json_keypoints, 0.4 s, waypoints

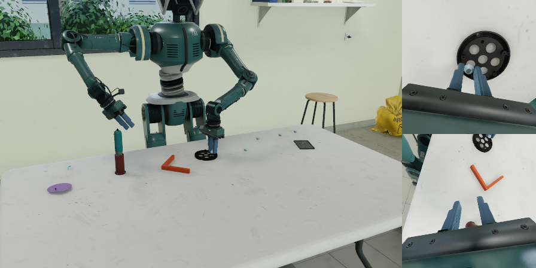R 335 -357 941, 18 59 -79, 82 35 45, 34. L 429 22 797, 0 0 -100, -97 -23 0, 21. Base. Camera 1934 -759 1491, -85 40 -34, 43 90 1
{"right": {"points": [313.5, -427.8, 1035.6, 313.1, -366.6, 928.9, 357.4, -347.7, 953.2]}, "left": {"points": [429.8, 22.3, 916.5, 409.3, 17.7, 796.6, 449.5, 27.3, 796.5]}, "base": [0.0, 0.0, 0.000]}

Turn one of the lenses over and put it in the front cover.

{"right": {"points": [305.9, -532.8, 998.8, 292.9, -505.8, 879.5, 343.6, -490.3, 889.7]}, "left": {"points": [429.5, 22.2, 916.9, 410.1, 17.5, 797.0, 448.1, 26.5, 796.8]}, "base": [-0.1, -0.1, 0.000]}
